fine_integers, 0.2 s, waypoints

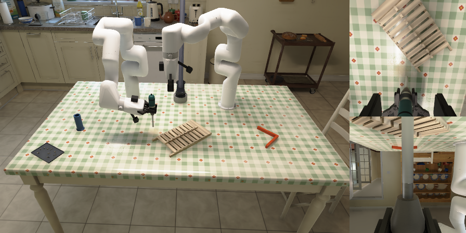R 409 -149 185, -4 98 -17, -100 -4 0, 34. L 411 -47 333, 0 0 -100, 100 4 0, 62. Camera 1507 12 891, -82 -3 -57, -4 100 1
40893,-14895,18493,-13673,13105,11455,3379,41087,-4703,33330,-21732,-22604,13,6192

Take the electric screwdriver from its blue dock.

40974,-14882,17599,-13679,13128,11428,28,41012,-7546,32648,-21726,-22620,7,6192
